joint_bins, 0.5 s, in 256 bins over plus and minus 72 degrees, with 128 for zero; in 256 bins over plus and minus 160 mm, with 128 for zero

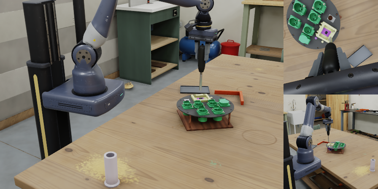R joints -18 34 70 0 76 -59, 533 156 247, 0 0 -100, -97 23 0, 31. Torso joints 467. Base. Camera 859 -1240 652, -37 85 -38, 92 39 -2

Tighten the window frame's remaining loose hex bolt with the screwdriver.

129 123 139 128 121 130 0 128 128 128 128
